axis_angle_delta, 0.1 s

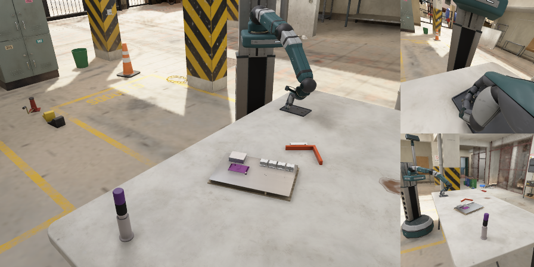R 535 107 13, -9 -40 -91, -98 21 0, 0, tips 18 38 106, 19 51 108, 7 44 69. Base. Camera 2287 -281 815, -88 -5 -48, -3 100 -4

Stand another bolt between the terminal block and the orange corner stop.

position: 0.0 -0.1 1.0; rotation: -0.55 0.77 0.32 0.1; thumb: 0.0 0.2 -0.1; index: 0.1 -0.2 -0.2; middle: 0.0 0.0 -0.1
base: 0.0 0.0 0.0
